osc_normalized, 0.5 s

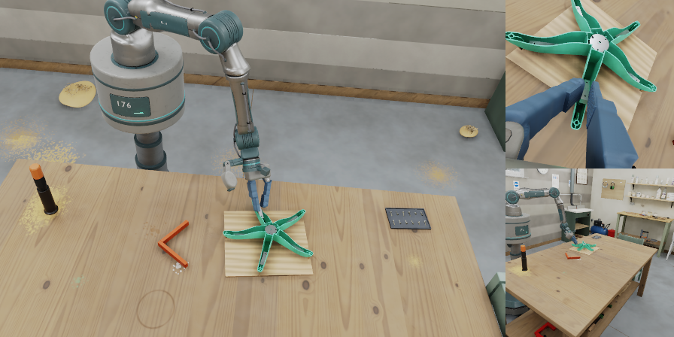R 451 509 53, 59 24 -77, 45 -89 7, 10. Base. Camera 1512 493 1283, -71 -1 -70, -7 100 6

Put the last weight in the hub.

[-0.001, 0.001, -0.010, 0.011, 0.002, -0.002, 0.43, 0.000, 0.000, 0.000]
